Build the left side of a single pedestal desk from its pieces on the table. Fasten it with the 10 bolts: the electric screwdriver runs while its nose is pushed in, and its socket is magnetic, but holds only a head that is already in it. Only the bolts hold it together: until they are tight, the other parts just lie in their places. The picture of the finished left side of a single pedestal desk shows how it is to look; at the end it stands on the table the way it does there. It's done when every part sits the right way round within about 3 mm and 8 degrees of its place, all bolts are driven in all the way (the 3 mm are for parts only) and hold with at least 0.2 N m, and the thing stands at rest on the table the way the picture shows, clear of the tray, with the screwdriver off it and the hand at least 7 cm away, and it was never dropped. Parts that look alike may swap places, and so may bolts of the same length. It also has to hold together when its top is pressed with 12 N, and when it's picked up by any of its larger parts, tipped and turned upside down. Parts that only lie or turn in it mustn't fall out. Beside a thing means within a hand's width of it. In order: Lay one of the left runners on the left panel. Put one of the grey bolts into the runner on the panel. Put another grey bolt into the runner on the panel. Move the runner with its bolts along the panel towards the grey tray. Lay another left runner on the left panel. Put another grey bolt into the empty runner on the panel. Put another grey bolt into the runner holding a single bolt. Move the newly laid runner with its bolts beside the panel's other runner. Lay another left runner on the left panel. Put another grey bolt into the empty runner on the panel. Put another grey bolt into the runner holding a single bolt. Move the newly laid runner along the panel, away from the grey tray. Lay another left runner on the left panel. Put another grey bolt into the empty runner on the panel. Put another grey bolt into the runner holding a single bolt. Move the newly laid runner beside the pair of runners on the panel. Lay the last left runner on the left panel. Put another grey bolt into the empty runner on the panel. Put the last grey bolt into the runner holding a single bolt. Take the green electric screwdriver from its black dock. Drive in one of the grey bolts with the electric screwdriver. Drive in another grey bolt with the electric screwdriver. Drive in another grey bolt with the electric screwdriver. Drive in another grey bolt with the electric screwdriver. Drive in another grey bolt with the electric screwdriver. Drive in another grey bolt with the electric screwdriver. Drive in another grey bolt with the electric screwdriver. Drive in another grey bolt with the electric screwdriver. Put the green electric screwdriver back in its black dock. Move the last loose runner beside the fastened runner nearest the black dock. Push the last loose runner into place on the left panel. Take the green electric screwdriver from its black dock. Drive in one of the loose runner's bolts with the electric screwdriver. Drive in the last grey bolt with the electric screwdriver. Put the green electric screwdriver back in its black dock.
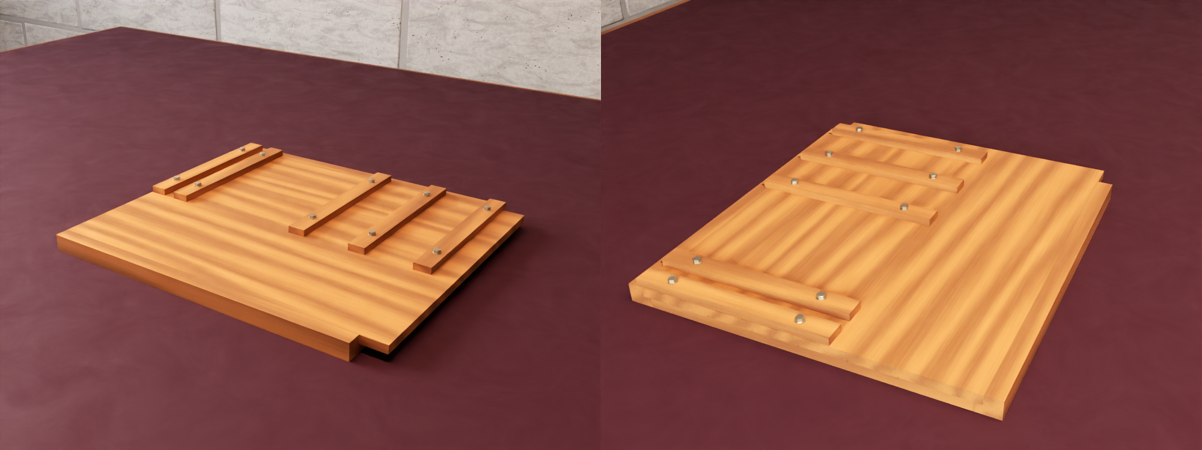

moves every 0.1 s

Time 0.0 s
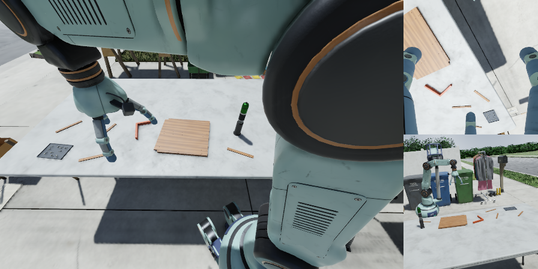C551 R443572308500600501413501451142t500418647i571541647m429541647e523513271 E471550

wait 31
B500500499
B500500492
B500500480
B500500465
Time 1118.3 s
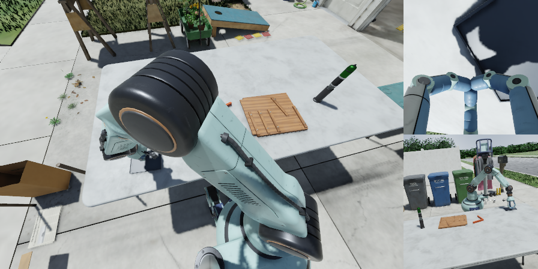C562 R426657310494594535421517441000t500493632i507503633m493504632e488536275 E486562

R506492502500501500500
R511492503499503500500m504498498
R515491505499504500500
R520492507499505500500
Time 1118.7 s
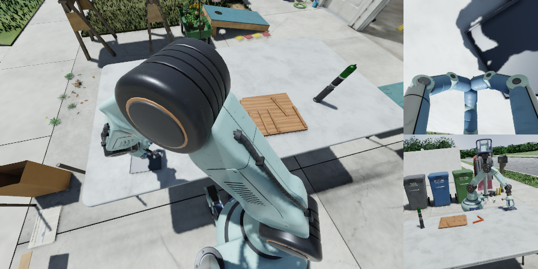C562 R430653312495594534419517444000t500493632i507503633m493504632e492532275 E486562

R525495508499506500500
R529497509498507501500
R531498509498508501500
R531499509498508500500
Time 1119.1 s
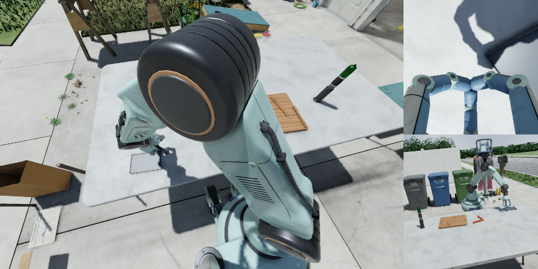C562 R442652315498595532413514452000t500493632i507503633m493504632e499527277 E486562

R531499509498508500500
R531499510498508500500
R531500510499508500500
R531500510499508500500
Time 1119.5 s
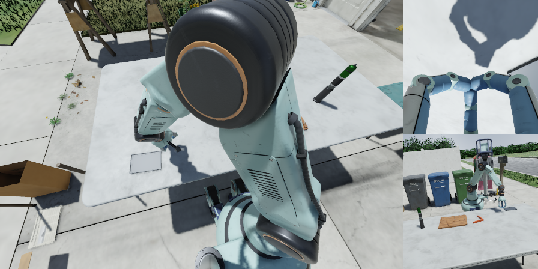C562 R456651320501595530408512463000t500493632i507503633m493504632e506524279 E486562

R531500510498508500500
R531499510498508500500
R531500509499508500500
R531500510499508500500i495498497
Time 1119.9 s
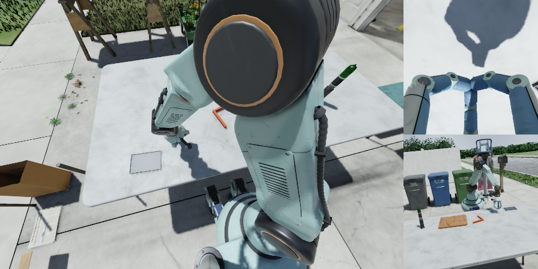C562 R470651324503596527404511474000t500493632i507503633m493504632e513521281 E486562

R531499509499507499500
R531498509499507499500
R531499509499508500500
R531499510499508500500
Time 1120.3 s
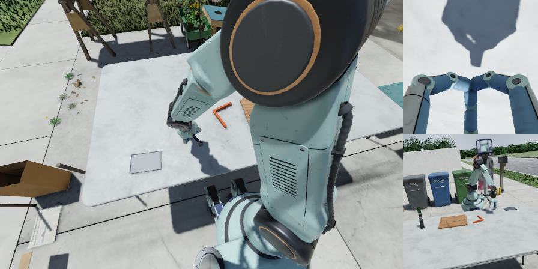C562 R484651328506597525402511485000t500493632i507503633m493504632e519519282 E486562

R531499509499508499500
R532500509499508499500
R531500509499508499500
R531499510500508500500
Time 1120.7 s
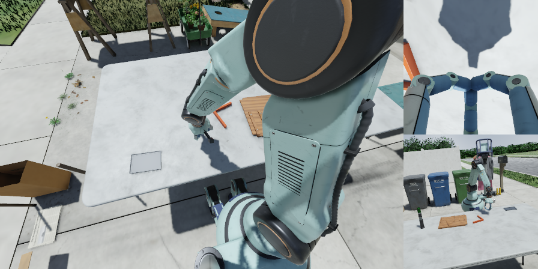C562 R498651332510597522401511497000t500493632i507503633m493504632e525518283 E486562

R531499510500508500500
R532500509499508499500
R531500510499508499500
R531499510500508499500
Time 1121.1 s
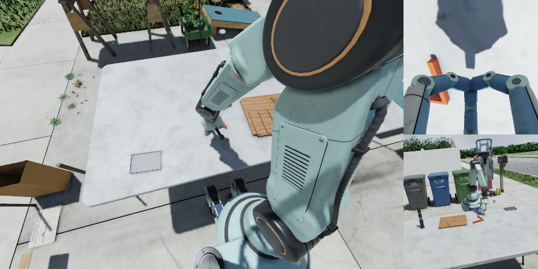C562 R512651336513597520401511509000t500493632i507503633m493504632e530517284 E486562

R532499510500508499500
R531499510500508499500
R531500510500508499500
R531500510500508499500
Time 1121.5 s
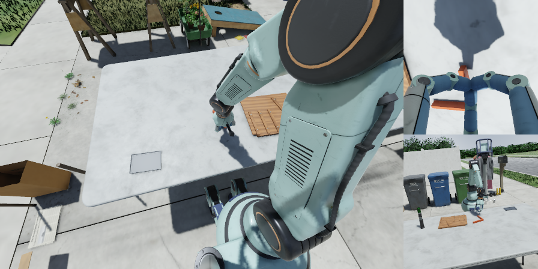C562 R526650340515597518403512521000t500493632i507503633m493504632e534517285 E486562

R531499510500508499500
R532499510500508498500
R532500509500508498500
R531500510500508499500i495498496
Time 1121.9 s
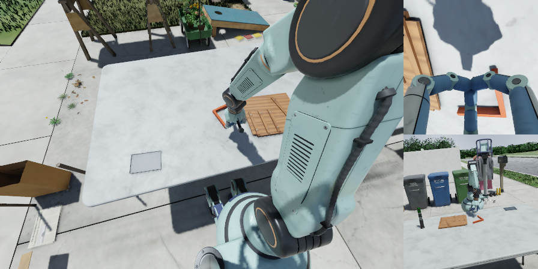C562 R541650345519597516406513533000t500493632i507503633m493504632e538518288 E486562

R531499510500508499500
R531499509500508499500
R531499510500508499500
R531499510500508498500
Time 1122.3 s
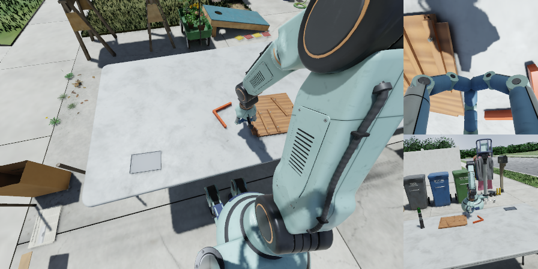C562 R554650349521597513411514544000t500493632i507503633m493504632e542519291 E486562

R531499509501508498500
R531499509501508498500m503497498
R531498510501508498500
R531498510500508499500
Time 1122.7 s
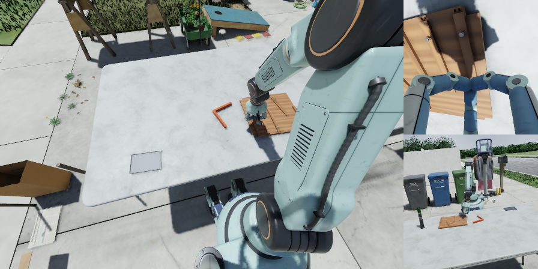C562 R568649353525596511418515555000t500493632i507503633m493504632e547521294 E486562

R531499510500508499500
R531500510501507498500
R532500510501507498500
R532500510501508498500
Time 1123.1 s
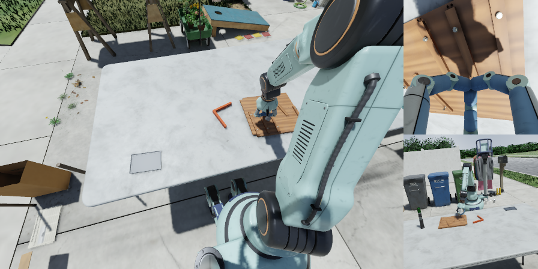C562 R583649357528596508425516564000t500493632i507503633m493504632e552524297 E486562

R531499510501508498500
R531499509501508498500
R531499509501508498500
R531499510501508498500
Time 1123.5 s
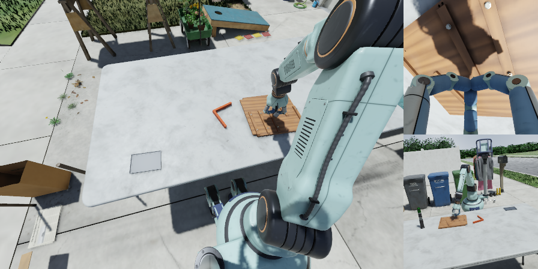C562 R597649362531595505434517573000t500493632i507503633m493504632e558527301 E486562

R531499510501507498500t500503499
R530501510501507498500
R529502509501507498500
R526503508501506498500
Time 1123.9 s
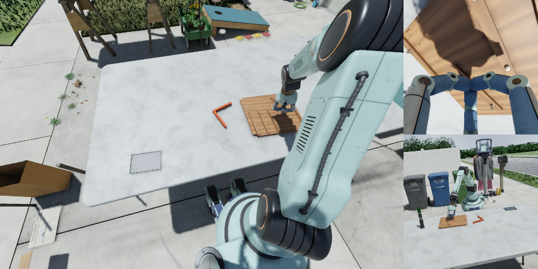C562 R610649366533594503443518580000t500493632i507504633m493504632e563532305 E486562

R521505507501505498500
R516506505501504498500
R511506503501503499500t500502498
R506506501
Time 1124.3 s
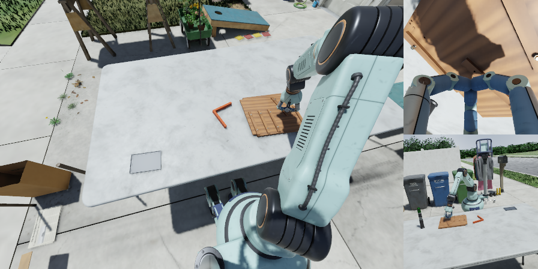C562 R618652368535594502448518584000t500493632i507504633m493504632e567536308 E486562

R502505501
Rm504498497
R500501500
hold
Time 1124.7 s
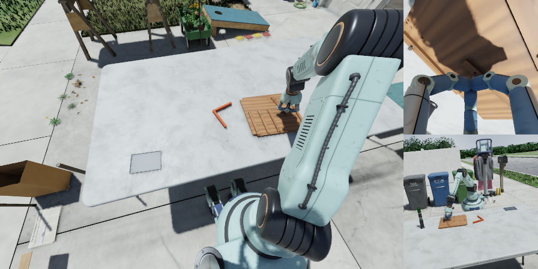C562 R618653368535594502449518584000t500493632i507504633m493504632e568537309 E486562

hold
hold
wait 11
R501502500
R501504500
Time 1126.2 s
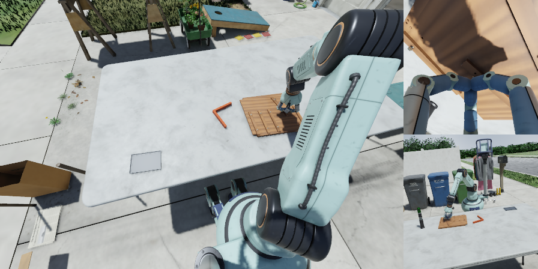C562 R618653368535594502448518584000t500493632i507504633m493504632e568537309 E486562

R501505500
R500504500
R500502500m503497498
hold
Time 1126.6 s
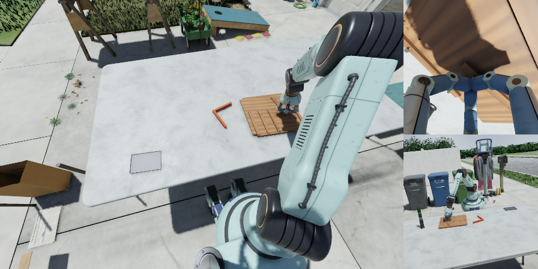C562 R618655368535594502448518584000t500493632i507504633m493504632e568538310 E486562

hold
Rm504498497
hold
hold
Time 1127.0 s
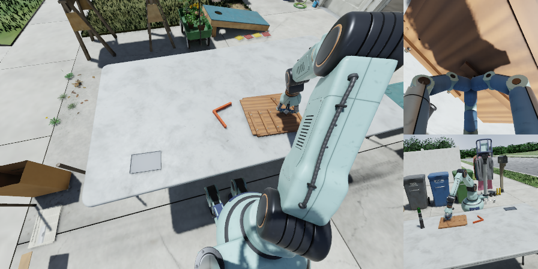C562 R618655368535594502448518584000t500493632i507504633m493504632e568538310 E486562

hold
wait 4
R500501500
R500502500
R500502500
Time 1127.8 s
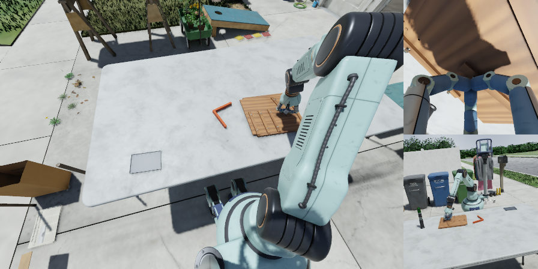C562 R618655368535594502448518584000t500493632i507504633m493504632e568538310 E486562

R500502500
hold
hold
hold
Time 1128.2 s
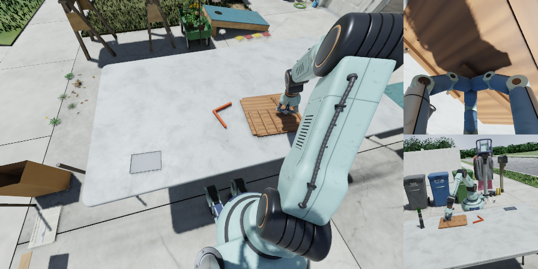C562 R618656368535594502448518584000t500493632i507504633m493504632e568538310 E486562

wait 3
Ri495497496
hold
Rm504497498
hold
R500500500
R501498500
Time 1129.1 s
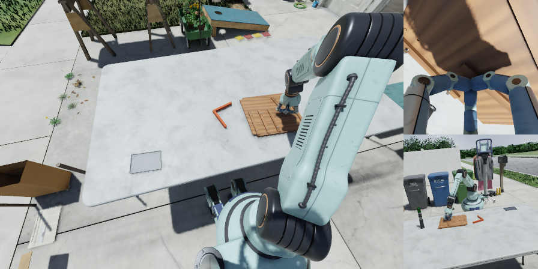C562 R618656368535594502448518584000t500492632i507503633m493504632e568538310 E486562

R501497500
hold
R500500501
hold
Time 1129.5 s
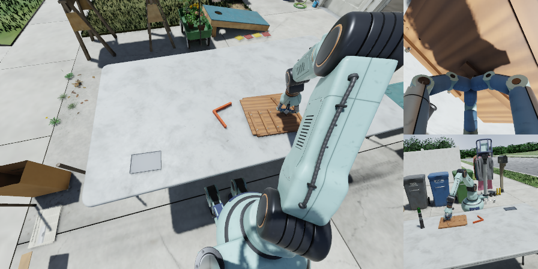C562 R619655368535594502449518584000t500492632i507503633m493504632e568538310 E486562

R500500500
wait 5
Rm503497498
hold
Rm504498498
R500501500
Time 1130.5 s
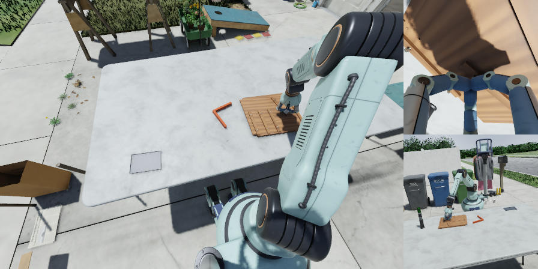C562 R619655368535594502448518584000t500492632i507503633m493504632e568538310 E486562

R500502500
R500502500
R500502500
hold
